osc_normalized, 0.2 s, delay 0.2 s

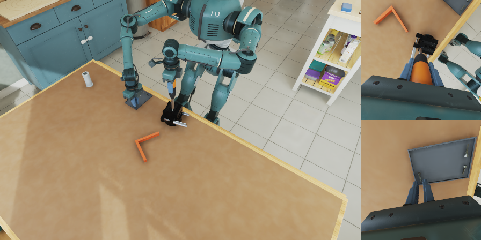R 540 -160 37, 0 0 -100, -100 -8 0, 13. L 503 92 274, 0 0 -100, -94 -35 0, 35. Base. Camera 1122 616 1019, -50 -39 -77, -61 79 0

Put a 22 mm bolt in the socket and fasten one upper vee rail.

[0.000, 0.000, 0.000, 0.000, 0.000, 0.000, 0.77, 0.000, 0.002, -0.018, 0.000, 0.000, 0.000, 0.53, 0.000, 0.000, 0.000]
